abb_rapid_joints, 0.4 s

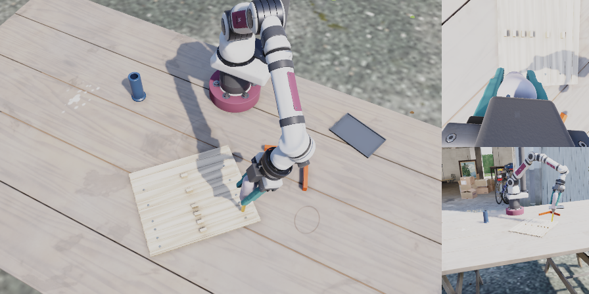R joints -40 42 78 -47 83 73, 404 219 161, 15 -37 -92, -75 -65 14, 35. Camera 862 392 1091, -49 -25 -83, -46 89 0
MoveAbsJ [-39.8,41.5,77.6,-47.2,83.3,73.5], vmax, fine, tool0;
g_MoveTo 35.4;

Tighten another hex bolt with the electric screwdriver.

MoveAbsJ [-39.5,39.1,81.6,-46.2,82.2,87.3], vmax, fine, tool0;
g_MoveTo 25.8;
